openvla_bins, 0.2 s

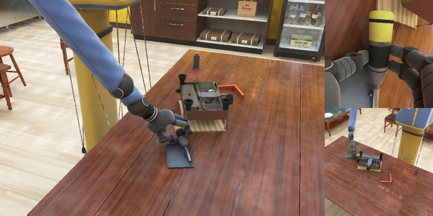R 73 111 1270, 60 47 65, 76 -57 -31, 31, tips 0 -27 177, 15 26 178, -15 26 178. Base. Camera 757, 1 -87 -48

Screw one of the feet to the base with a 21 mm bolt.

127 128 128 128 126 127 26 128 128 128 128 128 128 128 128 128 128 128 128
